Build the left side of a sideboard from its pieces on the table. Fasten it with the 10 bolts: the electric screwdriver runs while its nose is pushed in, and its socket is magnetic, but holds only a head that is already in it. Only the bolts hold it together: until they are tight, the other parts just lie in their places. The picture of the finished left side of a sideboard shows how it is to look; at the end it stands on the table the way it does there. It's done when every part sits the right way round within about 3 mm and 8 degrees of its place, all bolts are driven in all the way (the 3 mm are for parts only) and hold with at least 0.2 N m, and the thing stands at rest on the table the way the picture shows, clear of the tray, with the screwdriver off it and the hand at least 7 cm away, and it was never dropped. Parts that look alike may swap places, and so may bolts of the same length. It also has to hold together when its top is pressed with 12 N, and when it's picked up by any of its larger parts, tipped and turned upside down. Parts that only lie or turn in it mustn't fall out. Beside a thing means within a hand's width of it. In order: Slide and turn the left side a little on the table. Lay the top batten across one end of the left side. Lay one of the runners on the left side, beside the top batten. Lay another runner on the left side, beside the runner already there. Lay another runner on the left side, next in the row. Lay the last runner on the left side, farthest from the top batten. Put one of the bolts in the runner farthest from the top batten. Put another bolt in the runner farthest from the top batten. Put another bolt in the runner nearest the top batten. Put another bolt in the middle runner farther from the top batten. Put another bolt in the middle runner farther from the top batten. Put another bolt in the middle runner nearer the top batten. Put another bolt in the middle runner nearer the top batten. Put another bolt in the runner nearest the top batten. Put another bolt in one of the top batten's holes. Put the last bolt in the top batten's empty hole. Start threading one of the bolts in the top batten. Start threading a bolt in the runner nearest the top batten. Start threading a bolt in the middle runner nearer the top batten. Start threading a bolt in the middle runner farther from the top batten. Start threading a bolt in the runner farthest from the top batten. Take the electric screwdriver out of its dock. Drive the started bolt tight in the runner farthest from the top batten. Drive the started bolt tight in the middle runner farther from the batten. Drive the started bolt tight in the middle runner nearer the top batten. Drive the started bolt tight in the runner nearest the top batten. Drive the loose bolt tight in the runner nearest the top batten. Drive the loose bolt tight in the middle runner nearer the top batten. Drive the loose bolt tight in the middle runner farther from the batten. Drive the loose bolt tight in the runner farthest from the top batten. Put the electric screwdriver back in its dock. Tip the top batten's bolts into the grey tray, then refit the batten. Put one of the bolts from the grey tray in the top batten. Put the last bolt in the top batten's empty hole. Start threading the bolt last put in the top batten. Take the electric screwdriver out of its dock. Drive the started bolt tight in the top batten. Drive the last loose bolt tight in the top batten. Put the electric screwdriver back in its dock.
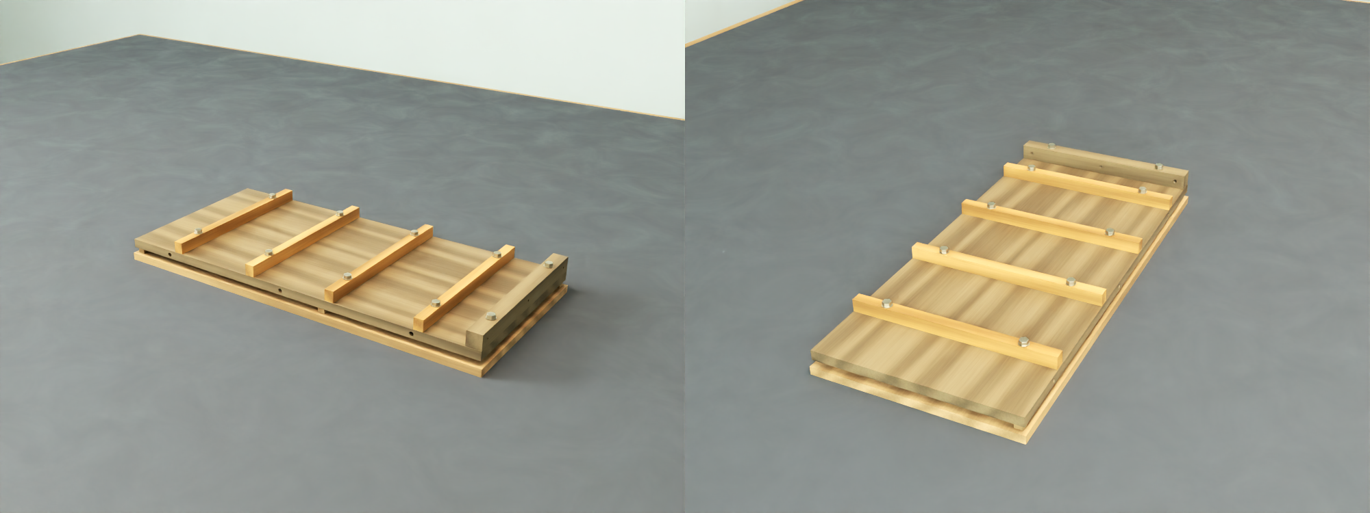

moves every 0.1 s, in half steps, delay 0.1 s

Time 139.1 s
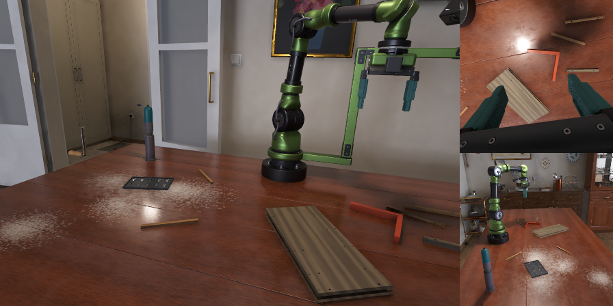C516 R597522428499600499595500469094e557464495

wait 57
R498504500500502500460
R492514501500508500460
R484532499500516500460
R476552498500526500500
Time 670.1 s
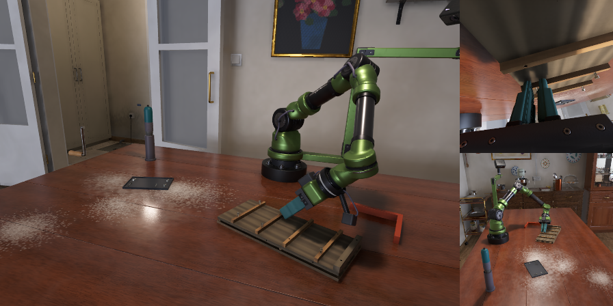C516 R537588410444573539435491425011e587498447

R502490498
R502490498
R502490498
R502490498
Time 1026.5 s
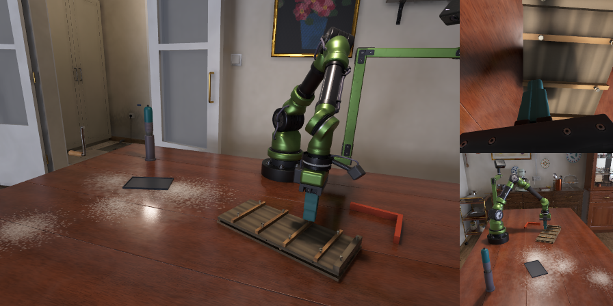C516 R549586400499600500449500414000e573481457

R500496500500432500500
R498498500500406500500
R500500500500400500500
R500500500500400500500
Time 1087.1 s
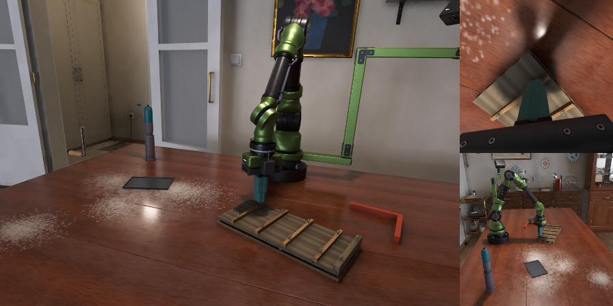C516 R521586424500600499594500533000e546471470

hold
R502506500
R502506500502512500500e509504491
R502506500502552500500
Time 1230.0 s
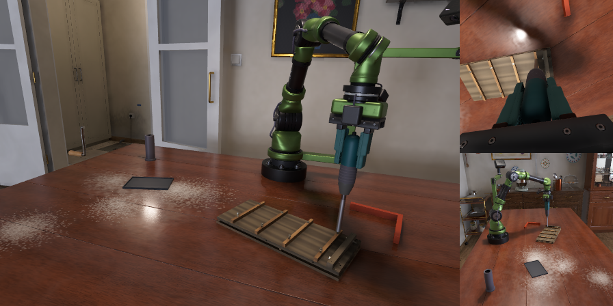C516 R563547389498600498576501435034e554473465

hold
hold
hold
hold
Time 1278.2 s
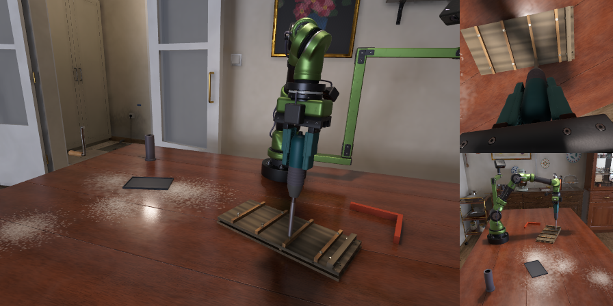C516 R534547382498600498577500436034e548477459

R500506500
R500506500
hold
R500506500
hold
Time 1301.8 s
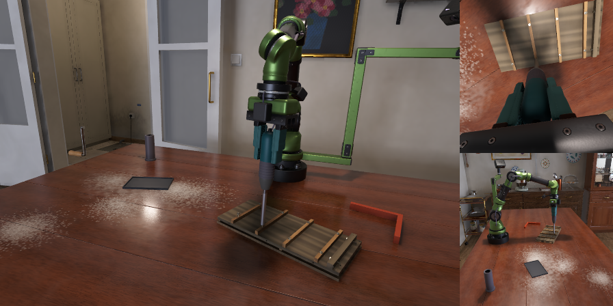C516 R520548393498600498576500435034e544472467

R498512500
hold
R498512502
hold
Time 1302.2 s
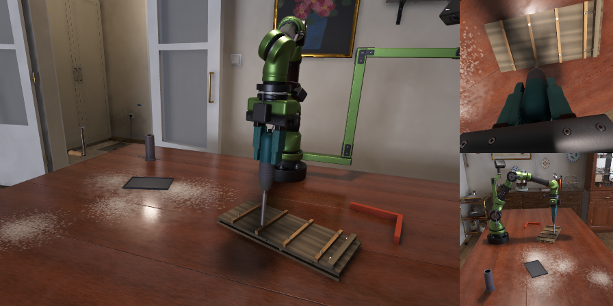C516 R520548393498600498576500435034e544472467

R500512500
R500512500
hold
R498514500
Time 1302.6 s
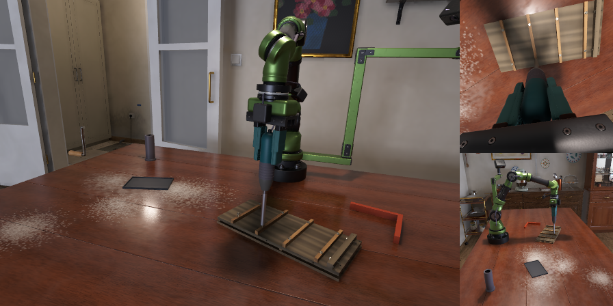C516 R520548393498600498576500435034e544472467

hold
hold
hold
hold
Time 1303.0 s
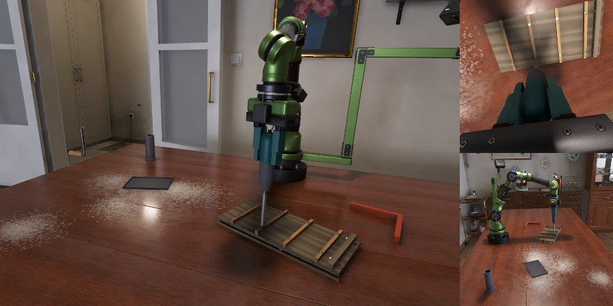C516 R520548393498600498576500435034e544473467

R500514502
hold
hold
hold
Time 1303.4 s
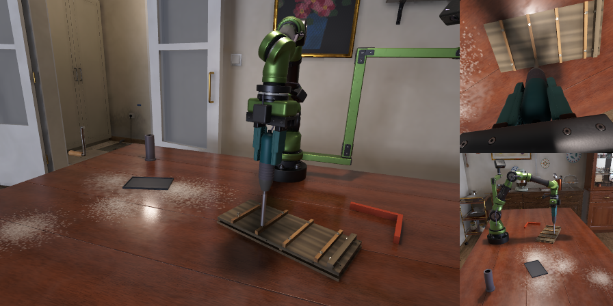C516 R520549393498600498576500435034e544472467

R498514500
hold
hold
R500514502
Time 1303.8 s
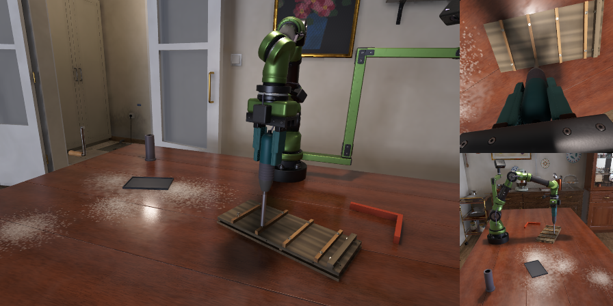C516 R520549393498600498576500435034e544473467

hold
hold
hold
hold
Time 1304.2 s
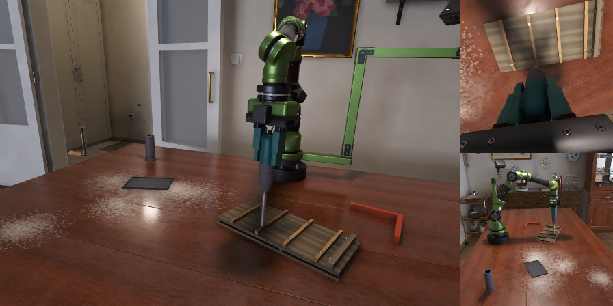C516 R520549393498600498576500435034e544472467

hold
hold
R498514500
hold
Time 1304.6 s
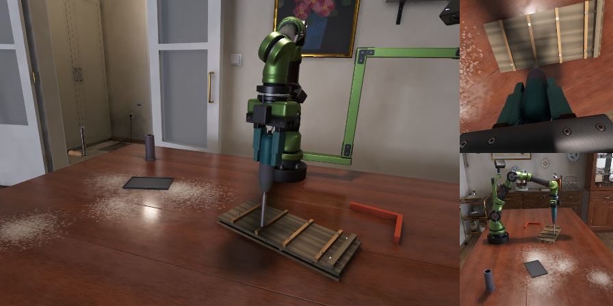C516 R520549393498600498576500435034e544473467

hold
R500512502
hold
hold
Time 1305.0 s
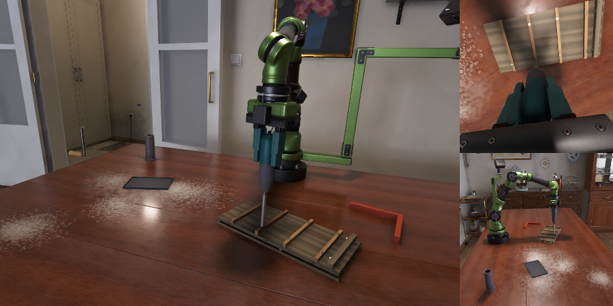C516 R520549394498600498576500435034e544472467

hold
hold
hold
R498512500
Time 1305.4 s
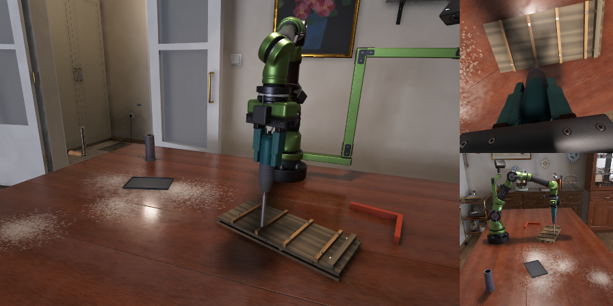C516 R520549394498600498576500435033e544472467

hold
hold
hold
hold
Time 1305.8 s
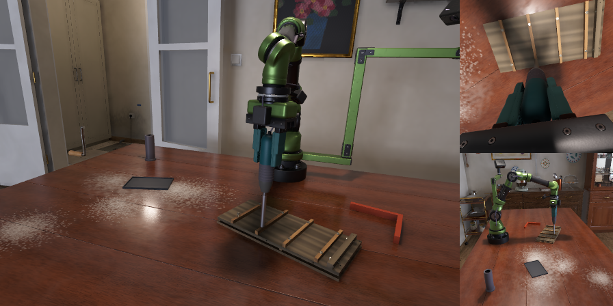C516 R520549393498600498576500435034e544473466

hold
R500512502
hold
hold
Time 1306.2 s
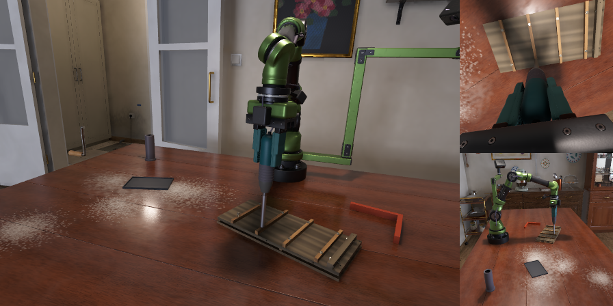C516 R520550394498600498576500435034e544473467

R498512500
hold
hold
hold
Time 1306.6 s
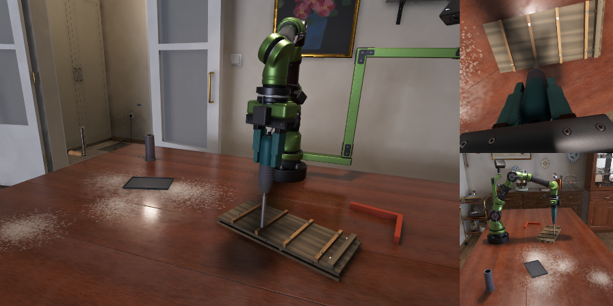C516 R520550393498600498576500435034e544473466

R500512502
hold
hold
hold
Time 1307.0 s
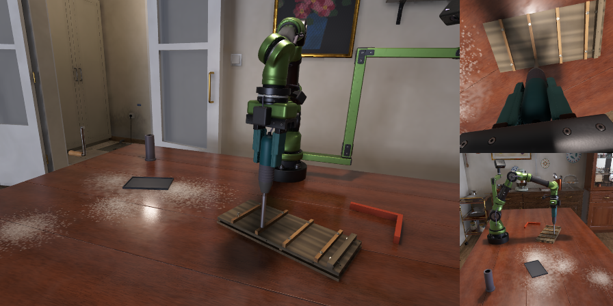C516 R520550393498600498577500436034e544473467

hold
hold
hold
hold
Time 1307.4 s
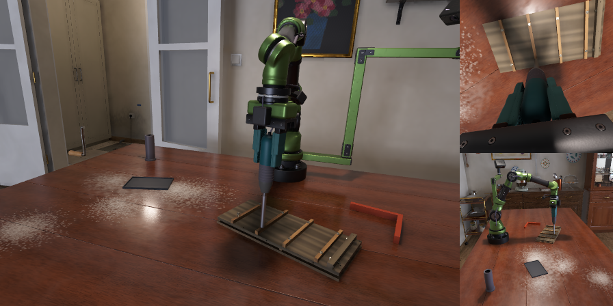C516 R520550394498600498576500435034e544473467

hold
hold
hold
hold
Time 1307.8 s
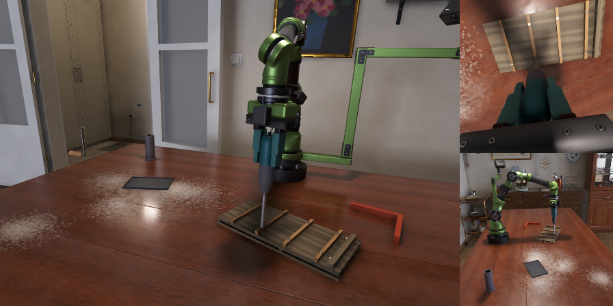C516 R520550394498600498576500435034e544473467

hold
hold
hold
hold
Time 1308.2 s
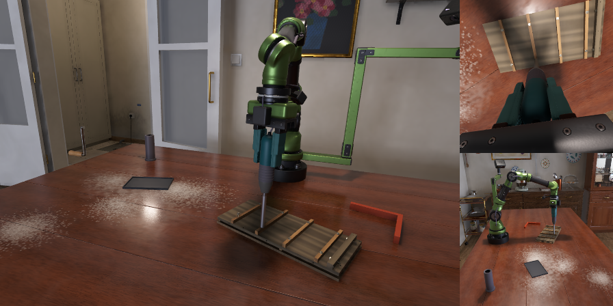C516 R520550394498600498576500435034e544473467

hold
hold
hold
hold
hold
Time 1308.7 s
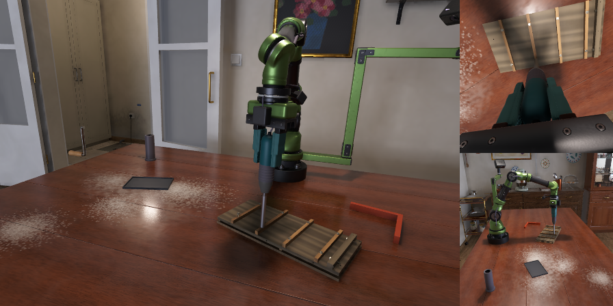C516 R520550394498600498576500435034e544473467

hold
hold
hold
hold
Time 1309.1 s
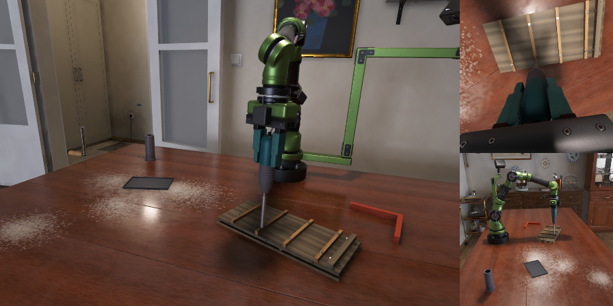C516 R520550394498600498576500435034e544472467

hold
hold
hold
hold
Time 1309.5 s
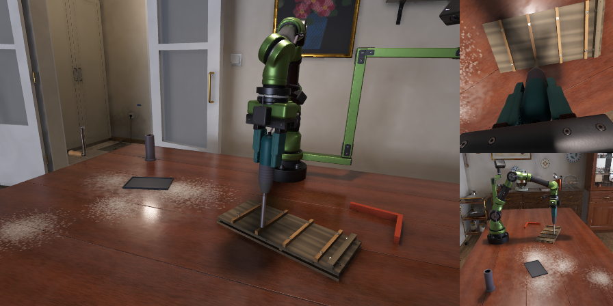C516 R520550394498600498576500435034e544472467

hold
hold
hold
hold
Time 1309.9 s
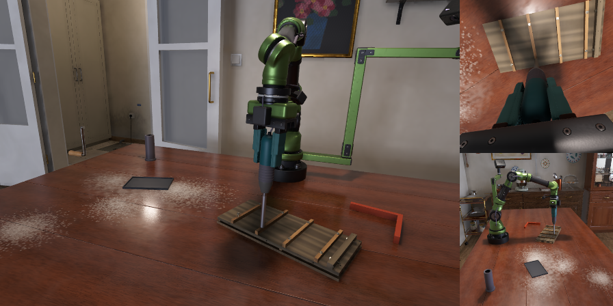C516 R520550394498600498576500435034e544473467

hold
hold
hold
hold
hold
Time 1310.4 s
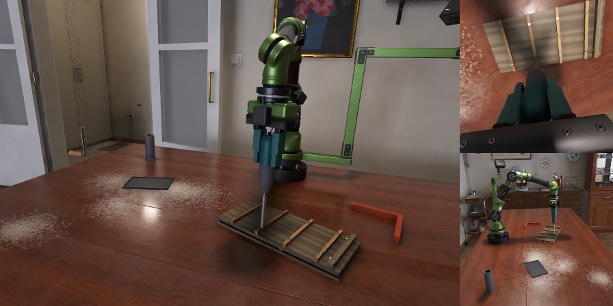C516 R520550393498600498576500435034e544472467

R500512500
hold
hold
hold
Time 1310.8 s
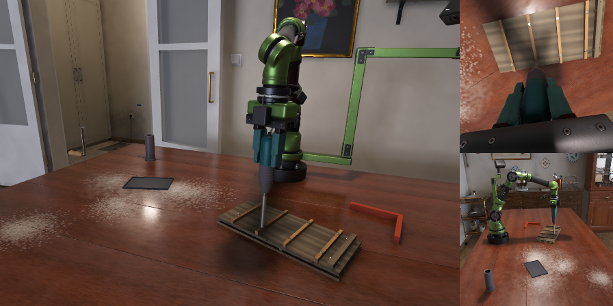C516 R520550393498600498576500435034e544473466

hold
hold
hold
hold
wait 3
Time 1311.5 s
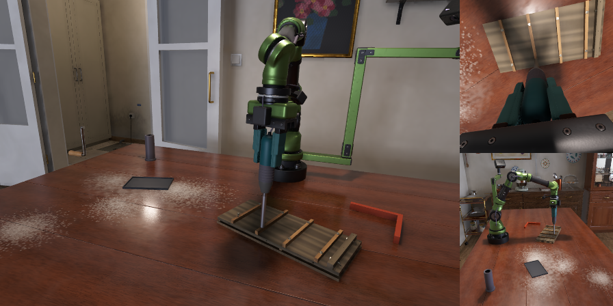C516 R520550393498600498576500435034e544473466

hold
hold
hold
hold
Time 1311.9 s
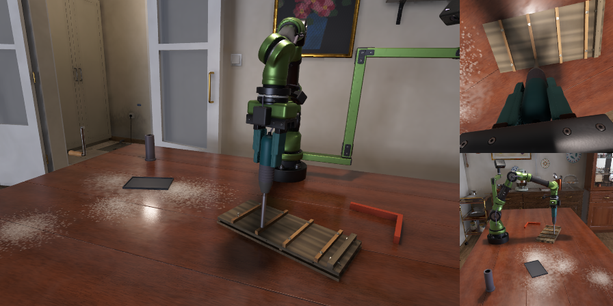C516 R520550393498600498576500435034e544473466

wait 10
R496504501
R493496503498500498500
R487494508493500493500
R482500513488500488500
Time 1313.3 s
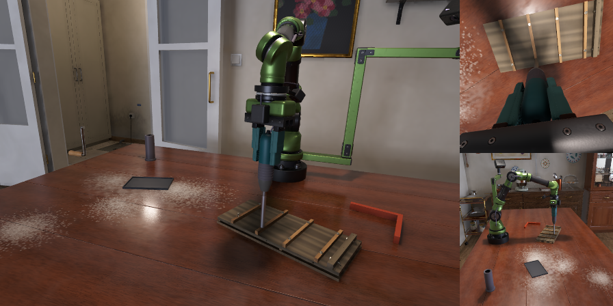C516 R520549394500600497576498435034e543472467

R477502519484500485500
R476502522484500485500
R476504522482500485500
R476506522484500483500
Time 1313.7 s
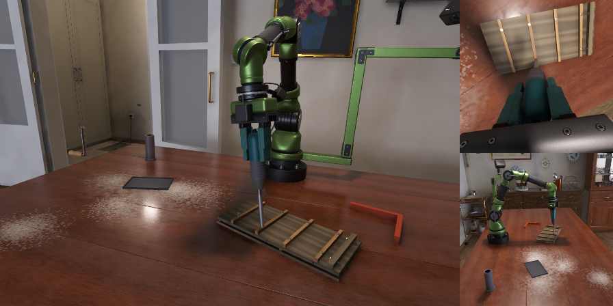C516 R514549399514598483575479437034e540470474

R479506519486500486500
R483506516490500488500
R488504512493500491500
R493502507497500495500
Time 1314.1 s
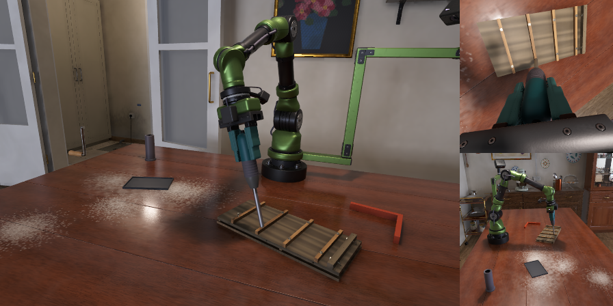C516 R510551403524594475572465440034e537469477

R497494504498500498500
R498488502
R496484501502500500500
R495482503504500503500
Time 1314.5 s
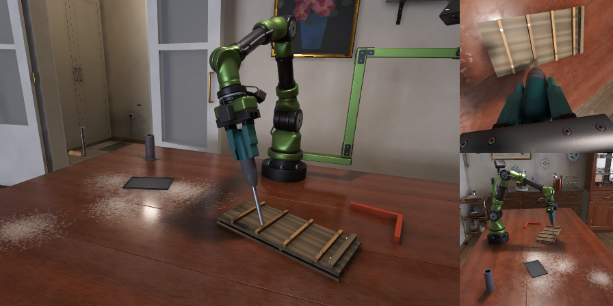C516 R510550403525593474572465440034e537469478

R493478505509500509500
R493476505514500516500
R493478505519500523500
R493482505524500526500
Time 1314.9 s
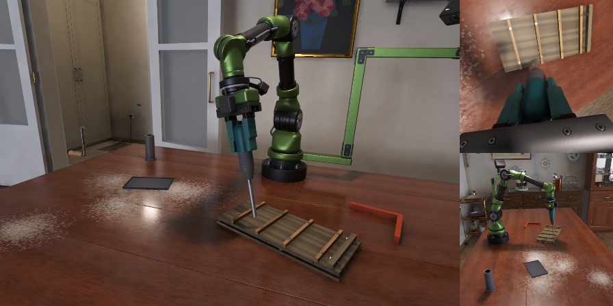C516 R508545404516597482575477438034e539469478

R495490505522502524500
R495500503515502519500
R498506502508500511500
R498506502
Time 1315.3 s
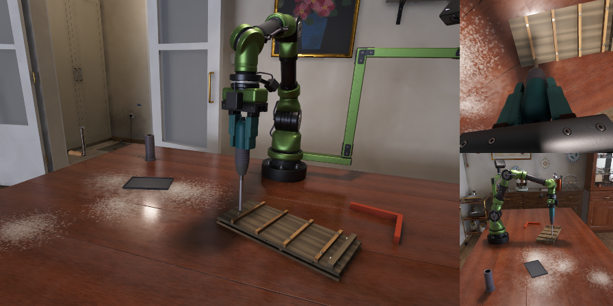C516 R507544405498600497576500435034e541469475

R500504502502500500500
hold
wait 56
R500500500
R498502500
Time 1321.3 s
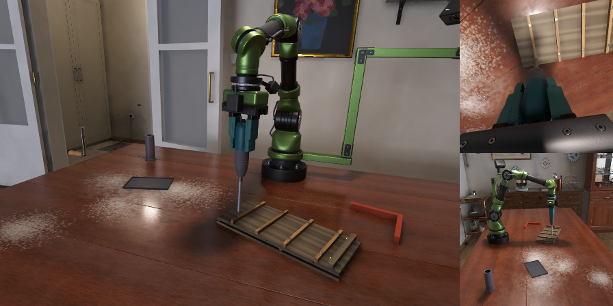C516 R507545405498600498576500435034e541469474

R498506500
R500506500
R500504500
R500502500
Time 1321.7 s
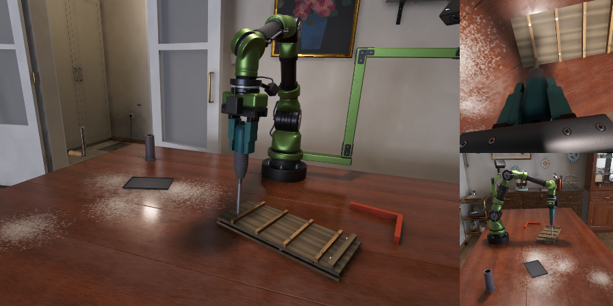C516 R507546405498600498576500435034e541470474

R500502500
R500504500
hold
R500504500
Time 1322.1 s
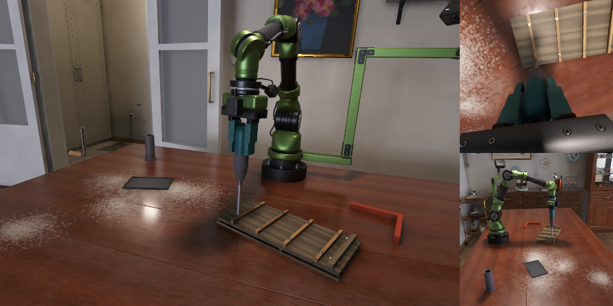C516 R507547405498600498576500435034e541470474

R500506500
hold
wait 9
R500508500
R498510498
